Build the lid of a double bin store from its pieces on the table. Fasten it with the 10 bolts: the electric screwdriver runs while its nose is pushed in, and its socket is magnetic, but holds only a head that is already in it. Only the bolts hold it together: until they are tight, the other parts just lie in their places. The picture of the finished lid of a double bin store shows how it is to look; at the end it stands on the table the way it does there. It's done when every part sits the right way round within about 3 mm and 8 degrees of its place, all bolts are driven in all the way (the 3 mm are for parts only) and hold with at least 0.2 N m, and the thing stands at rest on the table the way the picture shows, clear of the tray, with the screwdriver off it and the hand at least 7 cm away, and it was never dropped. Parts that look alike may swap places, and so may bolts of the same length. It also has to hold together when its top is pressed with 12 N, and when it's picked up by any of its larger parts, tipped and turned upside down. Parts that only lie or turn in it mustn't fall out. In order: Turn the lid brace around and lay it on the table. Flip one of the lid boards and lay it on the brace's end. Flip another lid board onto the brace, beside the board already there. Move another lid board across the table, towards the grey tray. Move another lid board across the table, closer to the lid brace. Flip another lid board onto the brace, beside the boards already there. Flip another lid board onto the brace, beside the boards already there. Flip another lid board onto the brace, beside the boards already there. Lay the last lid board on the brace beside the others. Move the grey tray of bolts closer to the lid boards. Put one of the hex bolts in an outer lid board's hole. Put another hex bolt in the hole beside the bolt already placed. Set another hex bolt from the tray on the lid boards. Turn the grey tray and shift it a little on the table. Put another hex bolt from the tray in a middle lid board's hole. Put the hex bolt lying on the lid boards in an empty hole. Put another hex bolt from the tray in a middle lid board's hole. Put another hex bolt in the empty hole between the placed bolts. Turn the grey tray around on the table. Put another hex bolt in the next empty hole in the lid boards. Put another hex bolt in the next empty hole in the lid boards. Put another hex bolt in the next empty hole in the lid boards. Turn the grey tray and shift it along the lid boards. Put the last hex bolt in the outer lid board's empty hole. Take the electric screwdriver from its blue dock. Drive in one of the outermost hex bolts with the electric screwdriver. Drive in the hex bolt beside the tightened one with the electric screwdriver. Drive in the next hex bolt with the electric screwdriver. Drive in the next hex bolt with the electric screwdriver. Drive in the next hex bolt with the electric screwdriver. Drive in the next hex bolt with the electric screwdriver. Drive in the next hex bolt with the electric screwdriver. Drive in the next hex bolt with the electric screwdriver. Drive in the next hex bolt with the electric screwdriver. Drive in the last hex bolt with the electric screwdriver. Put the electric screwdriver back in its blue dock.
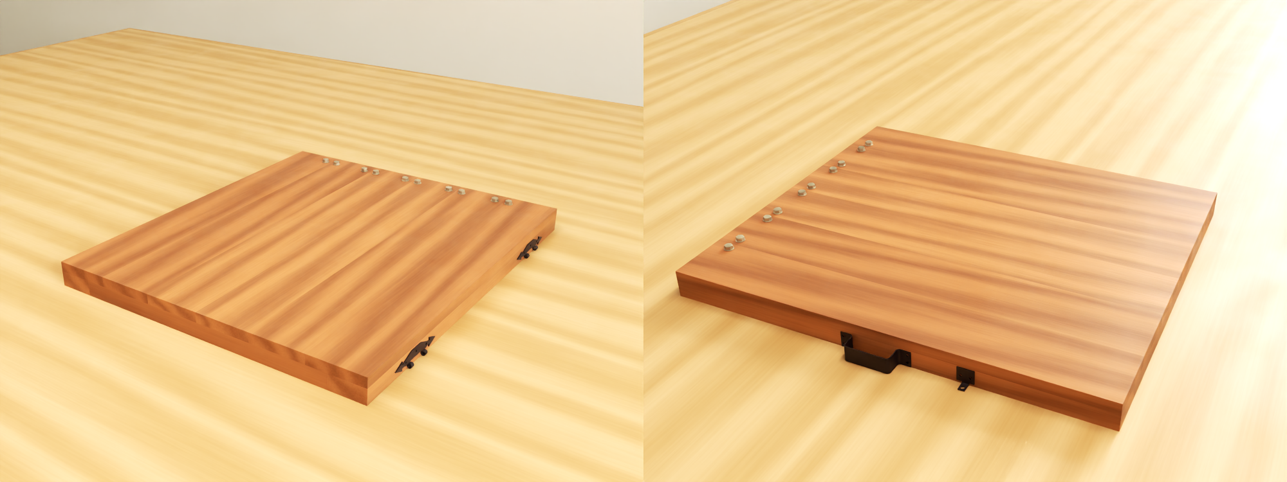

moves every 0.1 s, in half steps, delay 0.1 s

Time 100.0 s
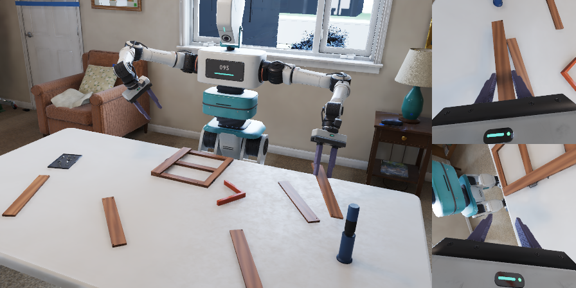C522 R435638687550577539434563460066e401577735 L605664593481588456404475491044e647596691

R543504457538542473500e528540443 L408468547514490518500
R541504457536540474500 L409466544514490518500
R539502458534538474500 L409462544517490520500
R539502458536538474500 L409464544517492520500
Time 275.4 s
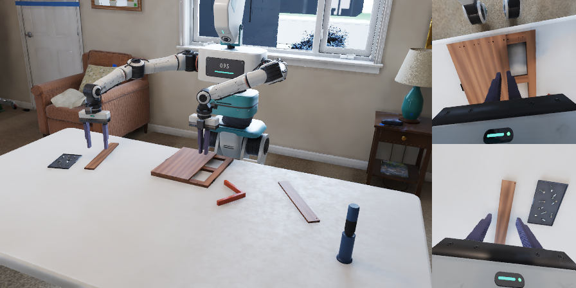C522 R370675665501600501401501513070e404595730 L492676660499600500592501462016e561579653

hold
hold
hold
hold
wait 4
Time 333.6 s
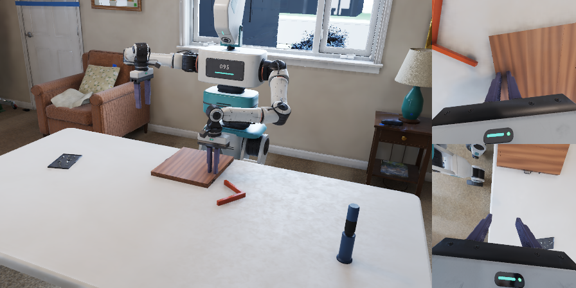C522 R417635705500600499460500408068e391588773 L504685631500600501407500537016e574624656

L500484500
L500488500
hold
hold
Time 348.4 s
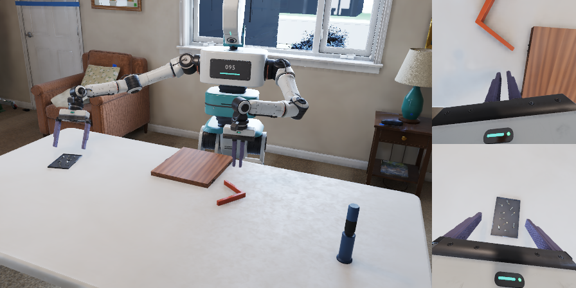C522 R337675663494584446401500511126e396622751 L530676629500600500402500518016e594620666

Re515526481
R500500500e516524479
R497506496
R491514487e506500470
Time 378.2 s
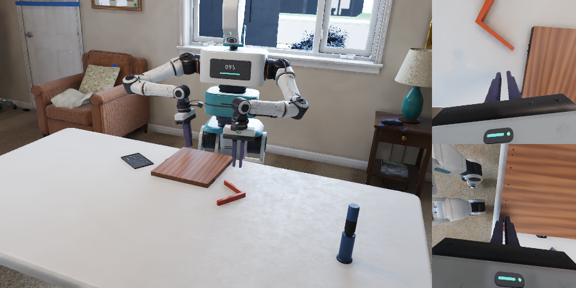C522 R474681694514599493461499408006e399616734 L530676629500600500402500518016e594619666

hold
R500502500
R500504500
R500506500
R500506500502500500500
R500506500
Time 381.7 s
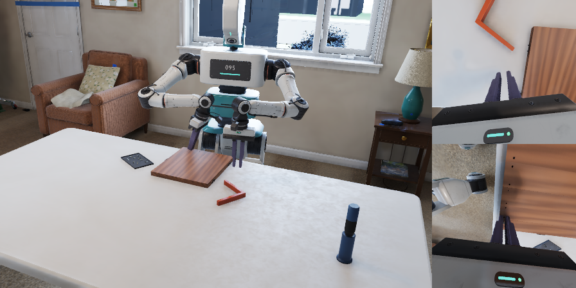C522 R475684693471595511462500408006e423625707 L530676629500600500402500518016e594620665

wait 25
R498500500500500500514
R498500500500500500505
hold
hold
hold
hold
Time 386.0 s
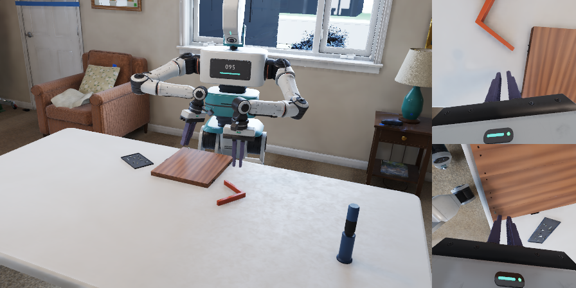C522 R466678690471596494435476428014e413608709 L530676629500600500402500518016e594619666

R454506483462544501500
R454504483462546501500e476506531
R452504483462546501500
R452504485462544501500
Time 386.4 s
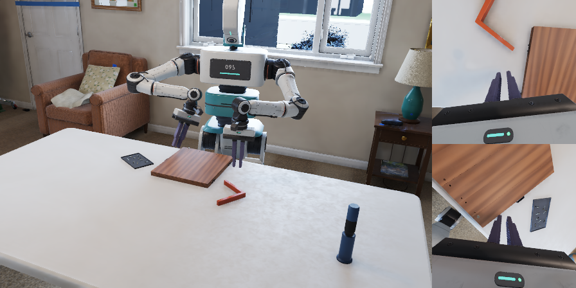C522 R455680686465590475414458470014e406610718 L530676629500600500402500518016e594620666

R455502486462544501500e490496512
R457502490464542503500e498476492
R457502488462544503500e503472485
R451500487460546502500e505478485
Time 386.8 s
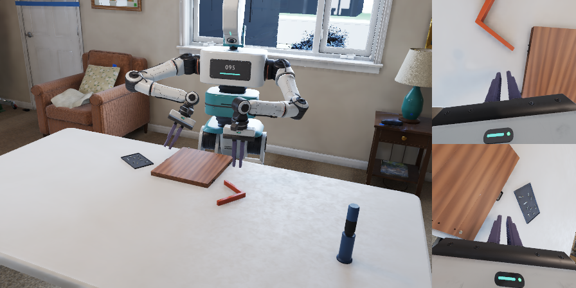C522 R445680683453581464412454512014e405607719 L530675629500600500402500518016e594619666

R449500488460546502500e506486487
R451500489464544501500e508496488 L500500500
R453500491464544501500e509496486
R447502492462548501500e508506490
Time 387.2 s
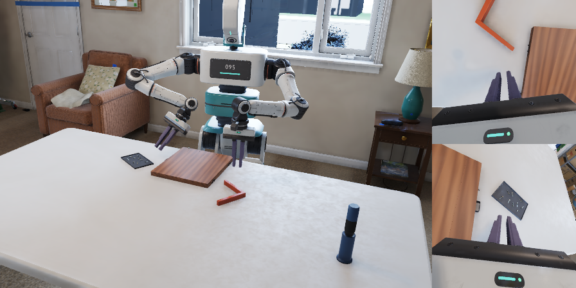C522 R435680681441570460422462549014e405605717 L530676629500600500402500518016e594619666

R447500490460548502500e510506488
R454504493462544501500e512510488
R456504494462542501500e513506485
R456504494464544501500
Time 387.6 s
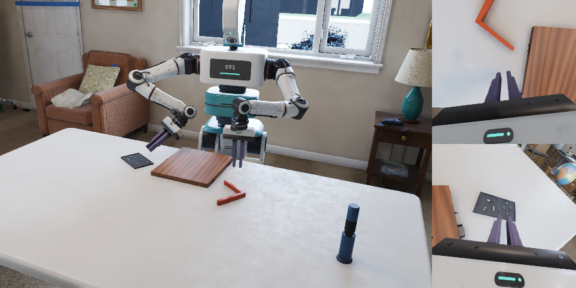C522 R423681679425556465449485584014e408606713 L530676629500600500402500518016e595619666

R462502495469536500500
R475502499480524500500
R488500500488514500500
R496500499
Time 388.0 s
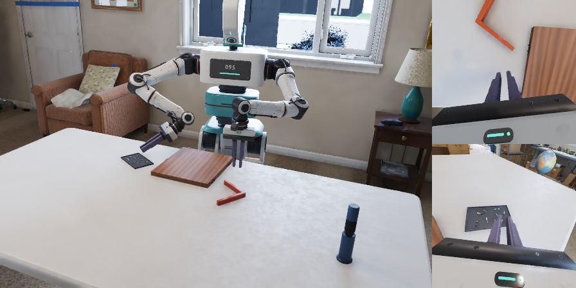C522 R417681678419551472466499594014e409609714 L530676629500600500402500518016e595619666

hold
R500500500
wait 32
R493502497
R484504493500502500500
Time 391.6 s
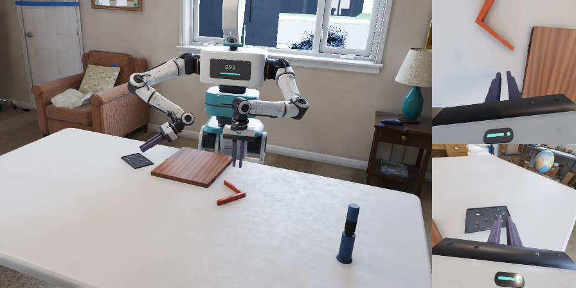C522 R417681678419551472467500595014e409610714 L530676629500600500402500518016e595619666

R471504489500504500500
R462506485500504500500e489486508
R458510484500504502500
R458512486500504502500
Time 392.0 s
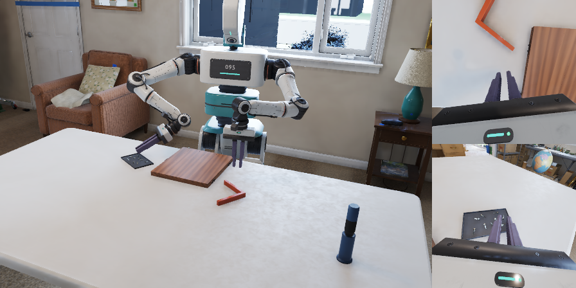C522 R411682676418551474470500595014e407608716 L530676629500600500402500518016e595620666

R471514489
R487516494
R496514499
R500510500
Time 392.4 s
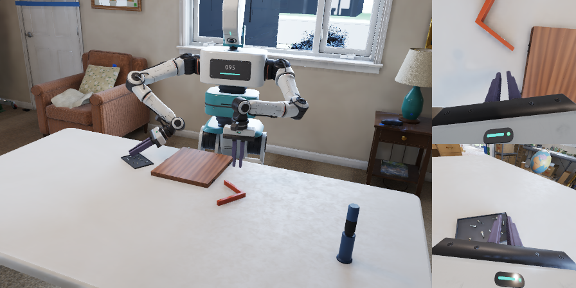C522 R405685674417550476472500596014e406608717 L530676629500600500402500518016e595620666

hold
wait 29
R500500500500500500486
hold
hold
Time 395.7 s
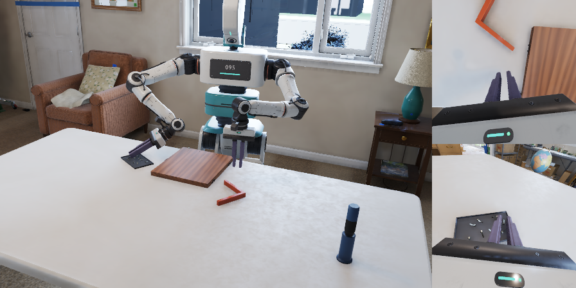C522 R405687674417550475471500596014e406609717 L530676629500600500402500518016e595620666

hold
hold
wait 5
R500496500
R500486500
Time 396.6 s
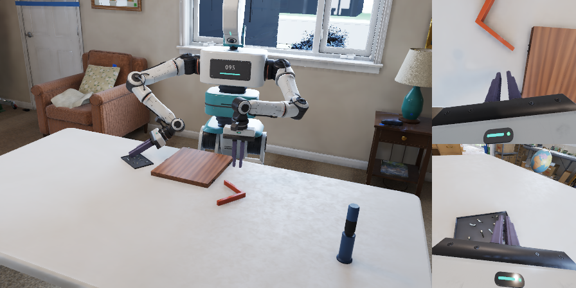C522 R405687674417550475471500596006e406609717 L530676629500600500402500518016e595620666

R504474501502496498500
R513464504506490497500
R523462504513478495500
R538470505521462494500e478456523
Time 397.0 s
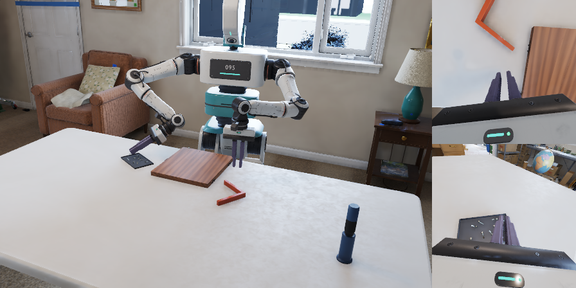C522 R406681674419552473468498595006e404605719 L530676629500600500402500518016e595620666

R548478505527452491500
R552480506529448490500
R554482508530448488500
R554484508530448488500
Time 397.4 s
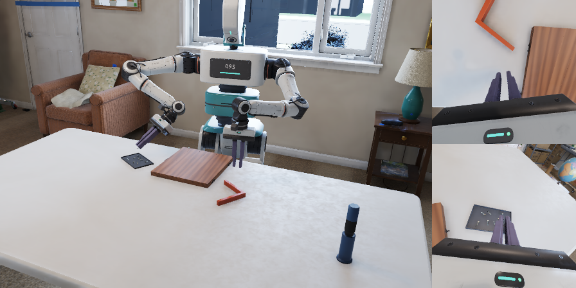C522 R416675675434563459437485576006e399596725 L530676629500600501402500518016e595619666

R554484508530446488500e472480567
R555484512530446488500e474496574
R558482513530446488500
R560478513528446488500
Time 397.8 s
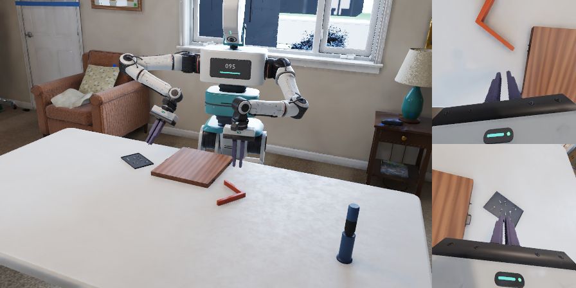C522 R428672677459578453411478541006e393591739 L530676629500600500402500518016e595619666

R560478515529446490500
R561484519529448490500
R569494521528452488500
R581508521525458491500
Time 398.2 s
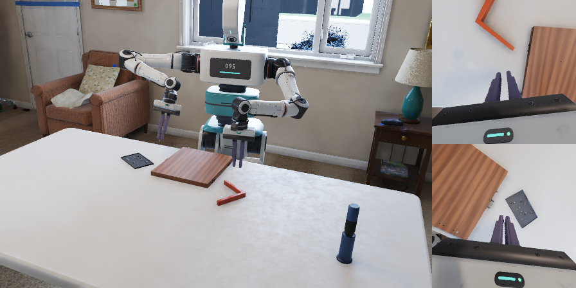C522 R441667681484590461402481497006e391586746 L530676629500600500402500518016e595619666

R592520525521460492500e521484433
R598524530521462492500
R594524535521466492500
R590524533519470492500
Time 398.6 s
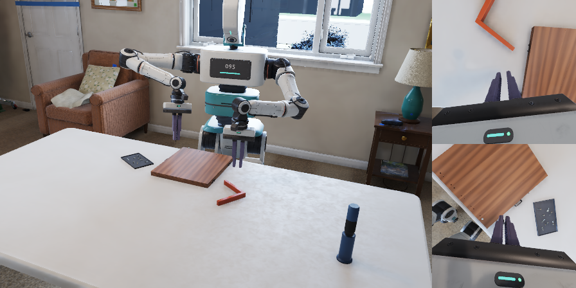C522 R461671687500597475407490464006e396583733 L530676629500600500402500518016e594619666

R572528527513474493500
R543532514507484497500e523510461
R519530504506492497500
R506522501
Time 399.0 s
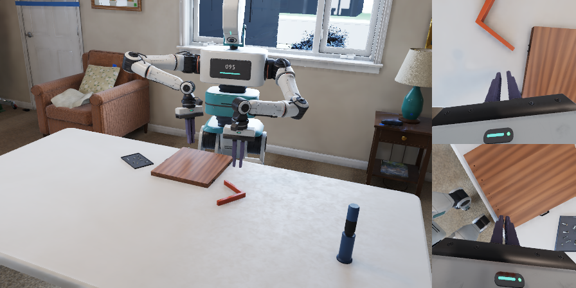C522 R477678692507599486416499446006e404586718 L530676629500600500402500518016e595620665

R500514498
hold
hold
hold
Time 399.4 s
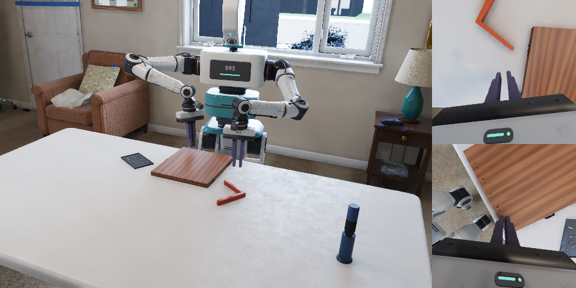C522 R477680692508599487416500446006e404587718 L530676629500600500402500518016e595620665

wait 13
R500502500
R500506500
R500508500
R500508500
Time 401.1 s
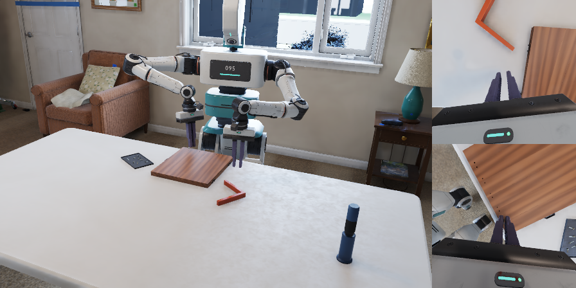C522 R477681692508599487416500446006e404588718 L530676629500600500402500518016e595620665

R498506502498500500500
R498506502
R498506502
R498506502
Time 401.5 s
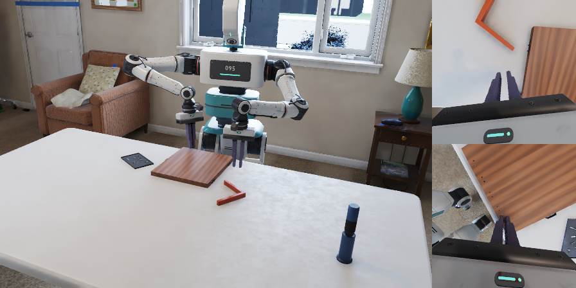C522 R477682692508599486416499446006e403588718 L530676629500600500402500518016e595620665

R496508503
R497508505
R497508505505500503500
R497508505511500506500
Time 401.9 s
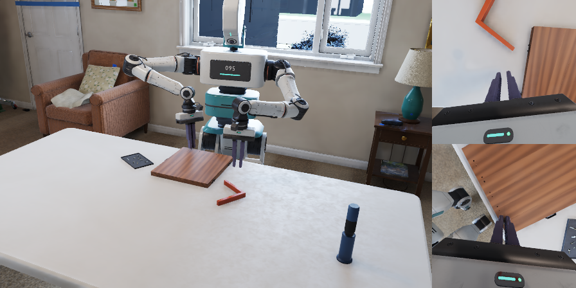C522 R477682692508599486416499446006e403589718 L530676629500600500402500518016e595620665

R499508504518500509500
R499508504521502514500
R501508504525500515500
R500508502528500517500
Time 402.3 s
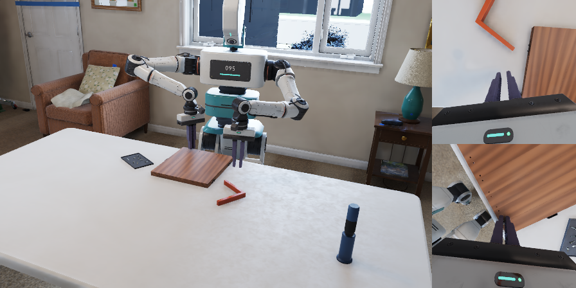C522 R477683692500600499416499446006e411587709 L530676629500600500402500518016e595620665

R500506502525500515500
R500506502523500514500
R502504502521500514500
R502502502519500513500
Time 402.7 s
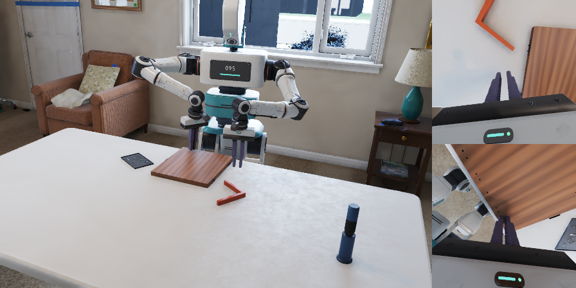C522 R477684692490598516416500446006e418587702 L530676629500600500402500518016e594620665

R502502502514500508500
R502504502507500503500
R500506502
R500508502
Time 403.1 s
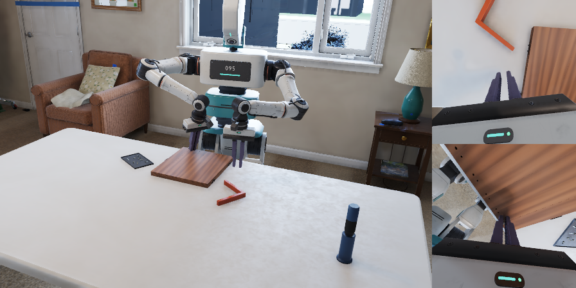C522 R477684691483595526416500446006e424589698 L530676629500600500402500518016e594620665

hold
hold
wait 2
Re469628528
hold
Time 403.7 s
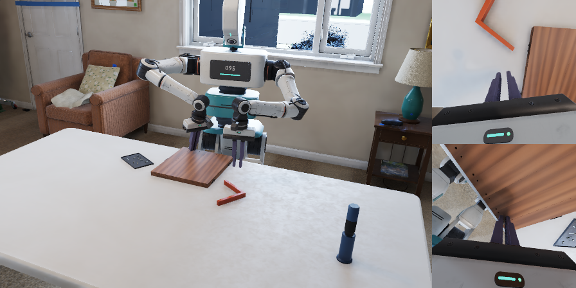C522 R478684691483595525416499445006e424589698 L530676629500600500402500518016e594620665

hold
hold
hold
hold
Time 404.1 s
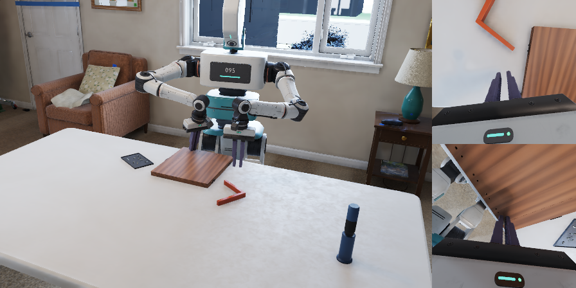C522 R478684691484595525416500446006e420604701 L530675629500600500402500518016e595622665

hold
hold
hold
hold
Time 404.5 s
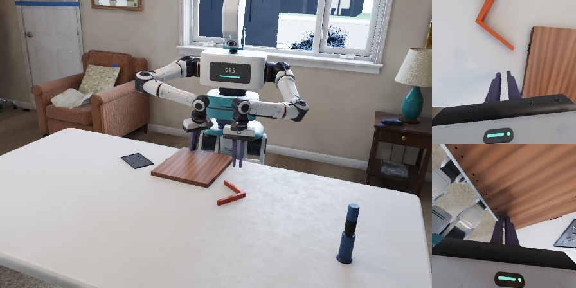C522 R478684691484595525416500446006e420604701 L530676629500600500402500518016e594622665

hold
hold
hold
hold
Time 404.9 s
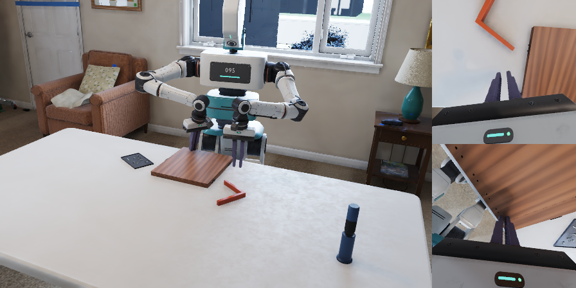C522 R478684691484595525416500446006e420604701 L530676629500600500402500518016e594622665

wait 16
R498508502500500500514
R498508502500500500505
hold
hold
hold
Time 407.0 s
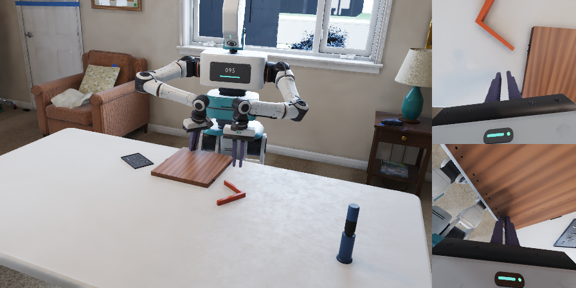C522 R478684691484595525416500446013e420604701 L530676629500600500402500518016e594622665

hold
hold
hold
R498504502
R498494502
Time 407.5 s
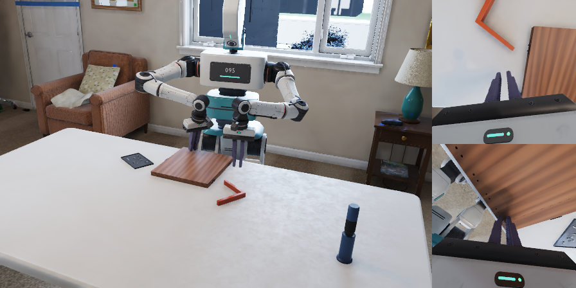C522 R478684691484595525416500446011e420604701 L530676629500600500402500518016e594622665

R496484501
R496472489496500499500
R488472470489500494500
R474484442479500486500
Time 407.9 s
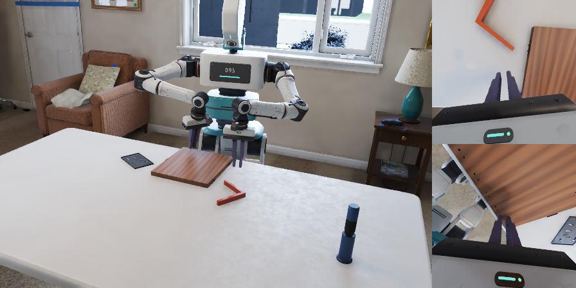C522 R477680690485596523416499446011e419603702 L530676629500600500402500518016e594622665

R467496423472500481500
R464502417470500479500
R463506414465500478500
R459510406463500477500
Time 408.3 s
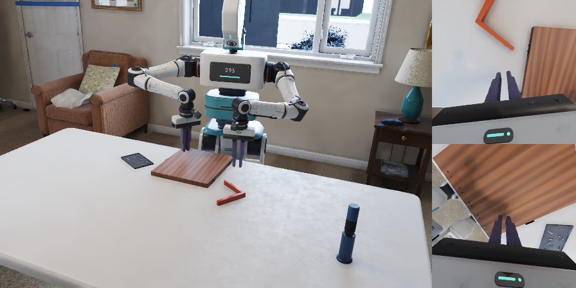C522 R469679673499600502416500446011e409601711 L530676629500600500402500518016e594622665

R455510405463500477500
R452506412465500478500e466508556
R449502424466500480500
R436500443468500480500
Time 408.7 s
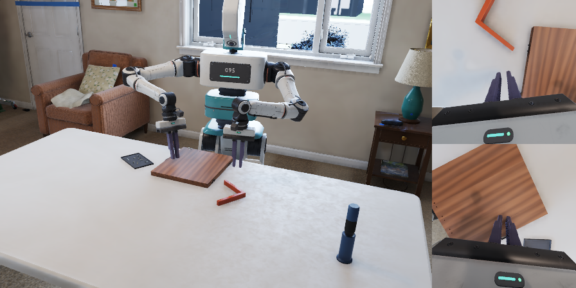C522 R459681653516596476416500446011e400604724 L530676629500600500402500518016e594622665

R422498466470500479500
R410496487472500481500
R406494498472500483500
R411494503475500485500
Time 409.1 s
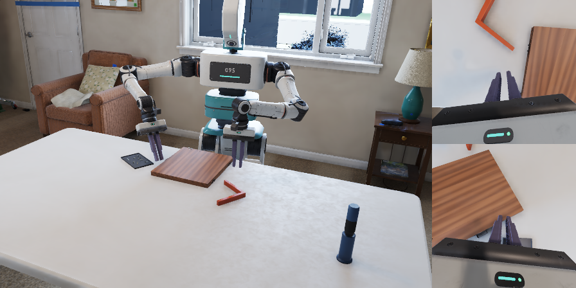C522 R439680647530583453416500446011e392605746 L530676629500600500402500518016e594622665

R414494511477500486500
R417498522479500486500
R420502538479500488500
R429506553480498490500
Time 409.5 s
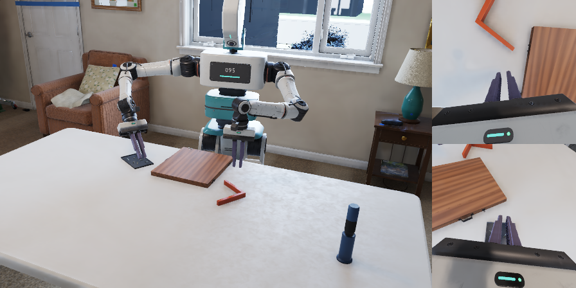C522 R422679651538572442416500446011e390604758 L530676629500600500402500518016e594622665

R437508563482498489500
R442508566484500489500
R444506566484500489500
R443504562484498489500
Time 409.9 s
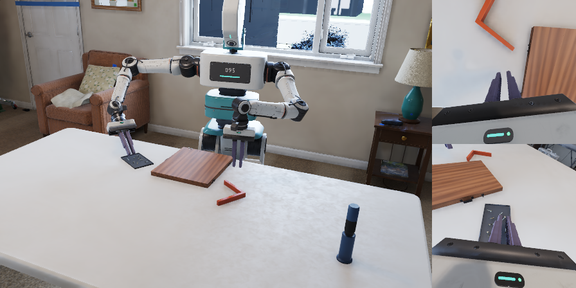C522 R406681667544559432416500446011e390599773 L530676629500600500402500518016e594622665

R449502553484498491500
R463502538489500494500
R476502521493500497500
R489502508
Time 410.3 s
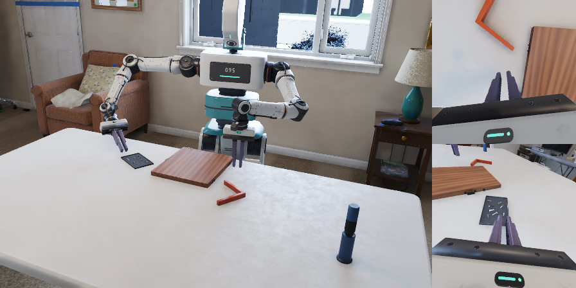C522 R397681676546551428416499446011e390598776 L530676629500600500402500518016e594622665

hold
hold
hold
hold
R500500500
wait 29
R505502495
R512504488
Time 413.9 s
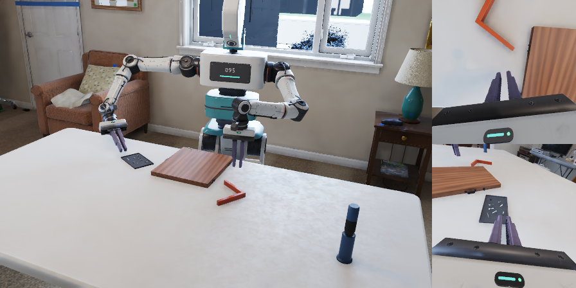C522 R397682676547551427416499445011e390598775 L530676629500600500402500518016e594622665

R520506476
R528508464500502498500
R530508464
R525506471
